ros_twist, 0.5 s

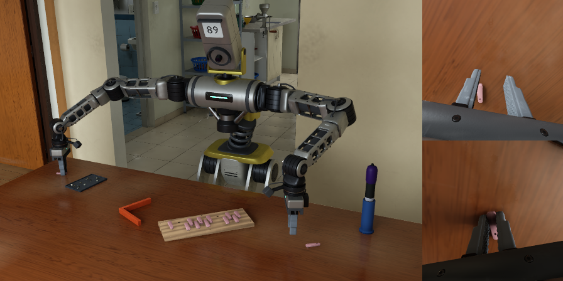R 312 -666 12, 0 0 -100, 90 44 0, 13. L 439 416 61, 0 -1 -100, -90 -43 1, 36. Base. Camera 1757 828 829, -84 -44 -33, -46 89 -2

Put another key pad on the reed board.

right_twist: {linear: {x: 0.000, y: 0.000, z: -0.002}, angular: {x: 0.00, y: 0.00, z: 0.00}}
right_gripper: {position: 0.010}
left_twist: {linear: {x: -0.019, y: 0.099, z: -0.014}, angular: {x: 0.00, y: 0.01, z: 0.40}}
left_gripper: {position: 0.036}
cmd_vel: {linear: {x: 0.000, y: 0.000}, angular: {z: 0.000}}
